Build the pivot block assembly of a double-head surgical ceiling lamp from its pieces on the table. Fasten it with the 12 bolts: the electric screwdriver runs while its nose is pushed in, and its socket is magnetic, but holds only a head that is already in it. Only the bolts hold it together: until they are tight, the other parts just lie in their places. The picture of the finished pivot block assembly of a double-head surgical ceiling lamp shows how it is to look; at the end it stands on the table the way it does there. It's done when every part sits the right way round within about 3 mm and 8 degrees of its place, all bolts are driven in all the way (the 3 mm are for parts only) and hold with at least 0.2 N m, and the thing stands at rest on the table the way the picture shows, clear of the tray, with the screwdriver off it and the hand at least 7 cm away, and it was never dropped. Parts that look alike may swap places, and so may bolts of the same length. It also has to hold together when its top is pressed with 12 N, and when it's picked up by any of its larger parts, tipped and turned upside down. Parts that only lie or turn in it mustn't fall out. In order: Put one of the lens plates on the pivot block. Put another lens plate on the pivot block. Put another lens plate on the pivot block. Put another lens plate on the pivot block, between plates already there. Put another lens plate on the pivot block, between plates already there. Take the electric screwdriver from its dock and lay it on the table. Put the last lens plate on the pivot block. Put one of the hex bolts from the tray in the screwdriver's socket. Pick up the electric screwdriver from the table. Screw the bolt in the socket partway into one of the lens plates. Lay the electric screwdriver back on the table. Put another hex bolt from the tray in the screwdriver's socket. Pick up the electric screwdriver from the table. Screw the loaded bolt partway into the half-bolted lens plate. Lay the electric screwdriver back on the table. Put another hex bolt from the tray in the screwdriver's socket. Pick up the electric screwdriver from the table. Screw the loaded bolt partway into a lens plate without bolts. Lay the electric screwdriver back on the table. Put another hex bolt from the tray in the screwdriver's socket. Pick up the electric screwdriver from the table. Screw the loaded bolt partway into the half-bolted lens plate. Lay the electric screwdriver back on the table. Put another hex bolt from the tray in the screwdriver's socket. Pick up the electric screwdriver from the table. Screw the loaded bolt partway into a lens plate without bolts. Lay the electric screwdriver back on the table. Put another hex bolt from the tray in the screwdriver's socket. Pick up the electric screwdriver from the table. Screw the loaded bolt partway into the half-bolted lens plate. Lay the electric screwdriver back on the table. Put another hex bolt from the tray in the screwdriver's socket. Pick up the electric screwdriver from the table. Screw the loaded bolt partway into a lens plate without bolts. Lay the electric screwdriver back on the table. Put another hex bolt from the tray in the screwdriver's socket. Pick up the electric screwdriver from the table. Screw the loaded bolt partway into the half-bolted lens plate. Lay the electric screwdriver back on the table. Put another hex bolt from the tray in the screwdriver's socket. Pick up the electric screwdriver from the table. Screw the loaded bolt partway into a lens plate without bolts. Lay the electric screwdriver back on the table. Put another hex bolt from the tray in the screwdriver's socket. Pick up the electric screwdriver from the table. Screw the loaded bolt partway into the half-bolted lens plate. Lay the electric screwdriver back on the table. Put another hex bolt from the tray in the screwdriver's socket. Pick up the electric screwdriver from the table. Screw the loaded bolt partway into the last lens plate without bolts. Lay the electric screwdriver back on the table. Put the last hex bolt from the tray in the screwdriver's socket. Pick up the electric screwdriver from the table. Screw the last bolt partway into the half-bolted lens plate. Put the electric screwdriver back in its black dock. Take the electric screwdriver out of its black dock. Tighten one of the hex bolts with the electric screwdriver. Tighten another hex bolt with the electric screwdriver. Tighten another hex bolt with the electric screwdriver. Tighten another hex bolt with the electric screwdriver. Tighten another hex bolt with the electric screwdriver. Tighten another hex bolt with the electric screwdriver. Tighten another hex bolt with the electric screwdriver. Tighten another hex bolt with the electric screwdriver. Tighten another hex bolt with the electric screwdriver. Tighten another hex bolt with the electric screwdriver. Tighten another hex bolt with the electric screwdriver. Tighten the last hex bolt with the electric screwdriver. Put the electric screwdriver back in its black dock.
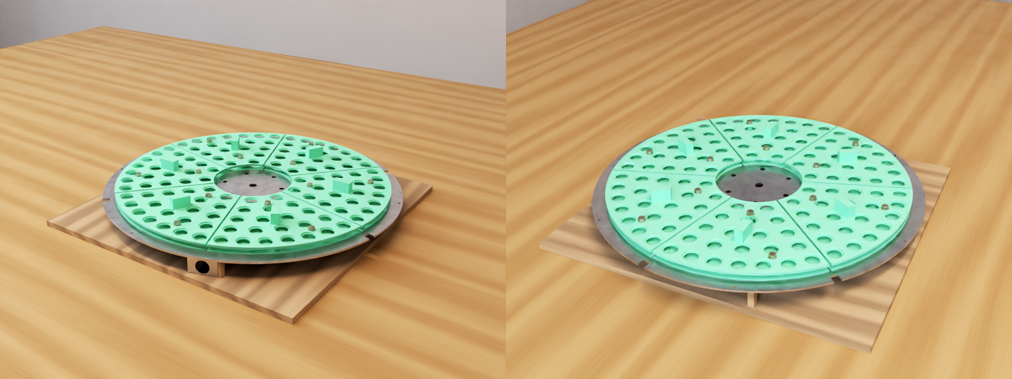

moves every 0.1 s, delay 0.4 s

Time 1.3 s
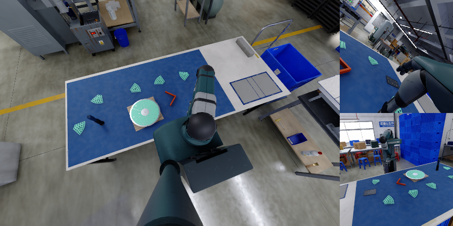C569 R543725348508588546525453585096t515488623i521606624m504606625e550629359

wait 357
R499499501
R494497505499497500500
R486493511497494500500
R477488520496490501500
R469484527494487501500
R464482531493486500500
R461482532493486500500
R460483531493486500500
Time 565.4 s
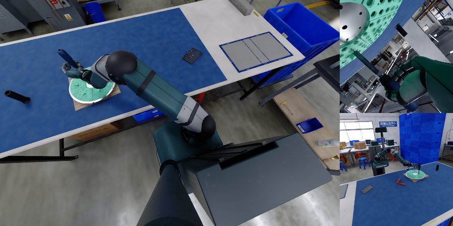C569 R357628380458498591409500458024t517528624i522566625m505567624e465567313

hold
hold
R500499500
Rt501526491
Ri500482494
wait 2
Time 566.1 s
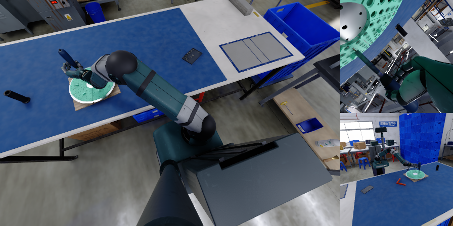C569 R357628380458498591409500458024t517528624i520567625m505567624e465567313

hold
hold
hold
hold
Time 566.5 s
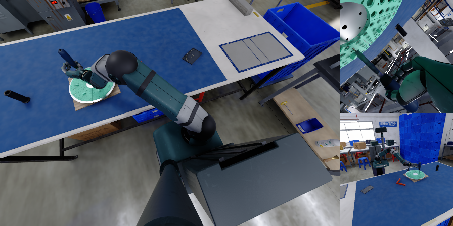C569 R357628380458498591409500458024t517528624i521566625m505567624e465567313

Rt501525491
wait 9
Rt500526491
hold
hold
Rm500493498
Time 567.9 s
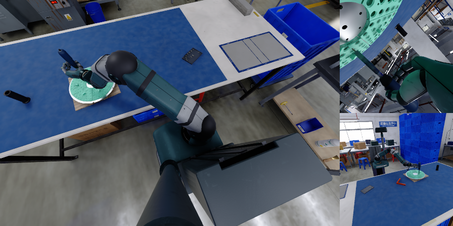C569 R357628380458498591409500458024t517528624i521566625m505567624e465567313

Rt501525491
hold
hold
Ri499483494
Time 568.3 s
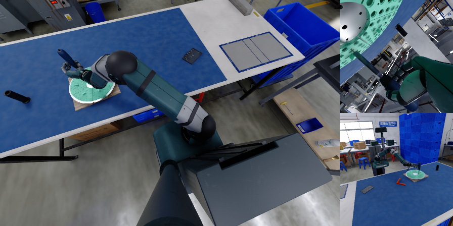C569 R357628380458498591409500458024t516528624i521566625m505567624e465567313

hold
hold
hold
Rt502525491
hold
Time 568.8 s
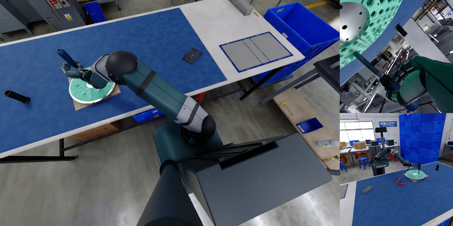C569 R357628380458498591409500458024t516528624i520566625m505567625e465567313

hold
hold
hold
hold
hold
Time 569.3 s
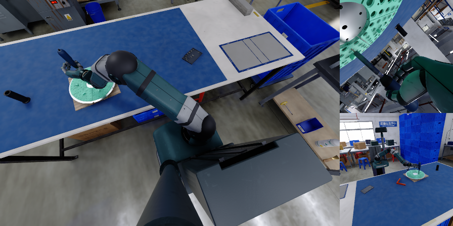C569 R357628380458498591409500458024t516528624i520567625m504567625e465567313

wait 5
R500501500i500483494
R500504500e501507499
R500505500
hold
hold
R501500500
hold
hold
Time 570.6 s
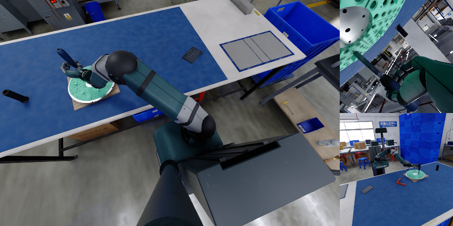C569 R357626380458498591409500458024t515528624i520566625m504567625e465567313

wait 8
R500501500
R500504500
R500507500e501507500
Rt503525491
hold
hold
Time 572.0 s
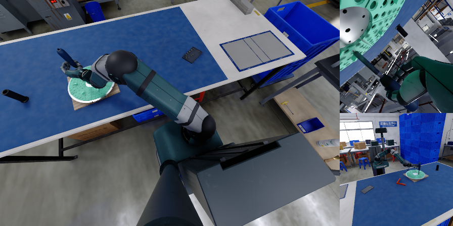C569 R357627380458498591409500458024t515528624i520567625m504567625e465567313

hold
hold
R501504500t504525491
hold
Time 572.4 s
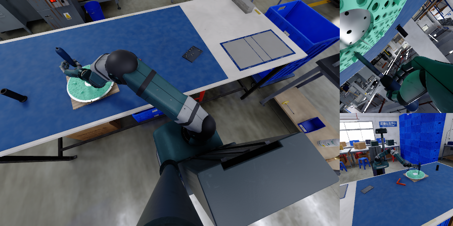C569 R357625380458497591409500458024t514528624i520567625m504568625e465566313

hold
R500504500
hold
hold
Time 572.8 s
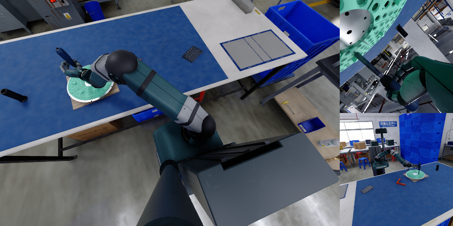C569 R357626380458497591409500458024t515528624i520567625m504568625e465566313

hold
Rt505525491
hold
hold
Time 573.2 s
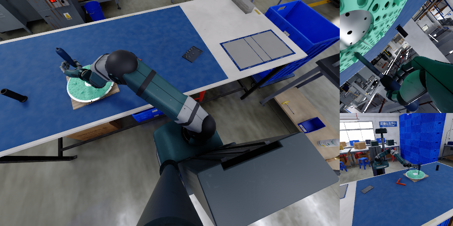C569 R357626380458497590409500457024t515528624i520567625m504568625e465566313

hold
hold
hold
hold
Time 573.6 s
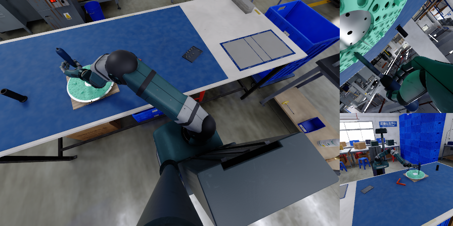C569 R357626380458497590409500457024t515528624i520567625m504567625e465566313

hold
hold
hold
Rm500492497
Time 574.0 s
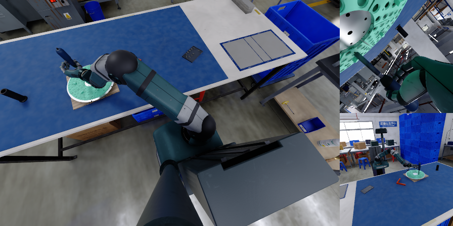C569 R357626380458497590409500457024t515528624i520567625m504567625e465566313

R500502500
R500498500
R500492500e500490500
R501488500
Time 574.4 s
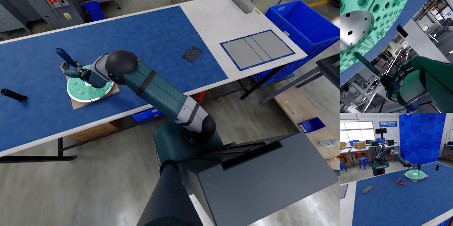C569 R357626380458497590409500457024t515528624i520567625m504567625e465566313

R501487500e499488501
R501495500i500482494
Rt500526491m500494498
hold
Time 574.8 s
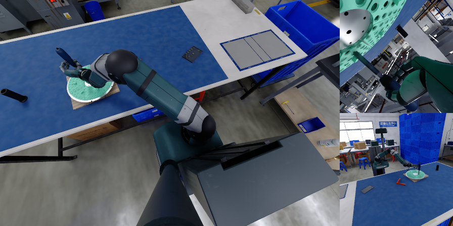C569 R357626380457498590409500457024t516528624i521566625m504567624e465566313

hold
hold
Rt500525491i499483494
hold
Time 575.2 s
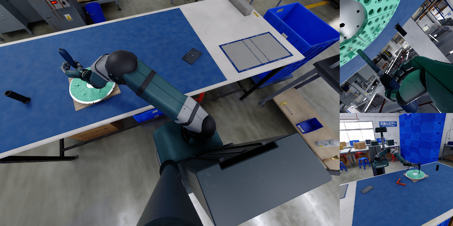C569 R357627380458498591409500458024t519528624i521567625m504566624e465567313

hold
hold
Rt500525491
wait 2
Rt500525491
hold
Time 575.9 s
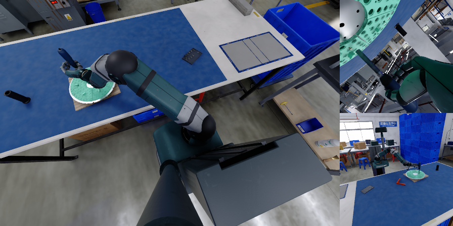C569 R357627380458498591409500458024t518528624i521567625m504566624e465566313

hold
Rt500525491
hold
hold
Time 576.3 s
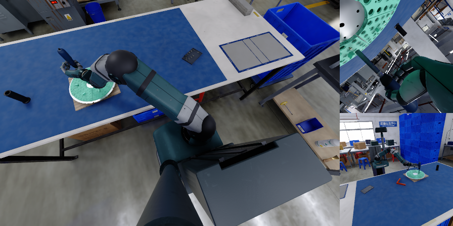C569 R357627380458498591409500458024t517528624i521567625m504567625e465566313

hold
hold
hold
hold
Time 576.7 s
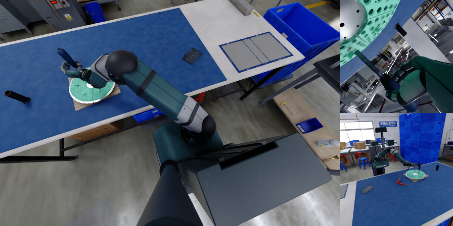C569 R357627380458498591409500458024t516528624i521567625m504567625e465566313

hold
hold
Rt500525491
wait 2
R500496500m501492497
R500488500
R501480500
R502474500499500500500
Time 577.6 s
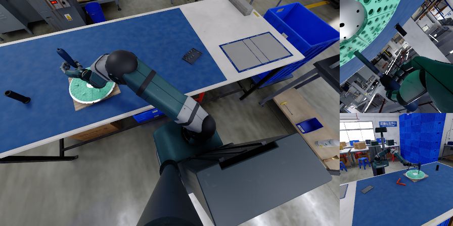C569 R357627380458498591409500458024t516528624i521567625m504567625e465566313

R506476502497501500500t501525491
R517486506493502500500
R528496509488504499500
R535501511485505499500
